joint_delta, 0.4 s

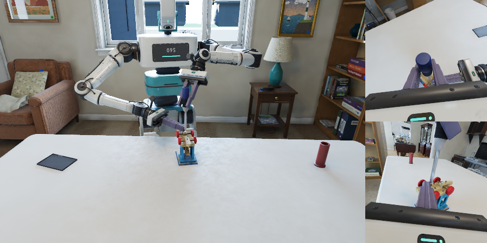R joints 38 51 -83 116 -50 -20 -80, 464 -14 129, 64 74 -20, 75 -66 0, 0. L joints 85 35 -82 119 -123 64 -133, 501 -18 265, 52 -48 -71, -68 -74 0, 30. Torso joints 371. Base. Camera 1511 -280 642, -89 22 -40, 24 97 0

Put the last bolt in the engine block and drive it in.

R502500497499504500498501 L499497498497498499498470 B500500500
